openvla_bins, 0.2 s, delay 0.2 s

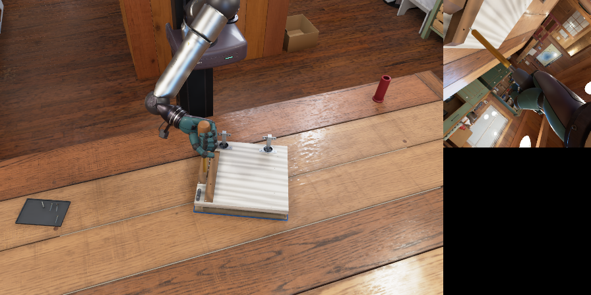R -33 22 1109, 30 75 -59, 92 -5 39, 0, tips 35 63 103, 20 37 69, 5 35 71, -8 28 70, -20 27 69. Base. Camera 1087, 1 -68 -74

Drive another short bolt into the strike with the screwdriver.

124 147 126 128 128 128 0 128 128 128 128 128 128 128 128 128 128 128 128 128 128 128 128 128 128
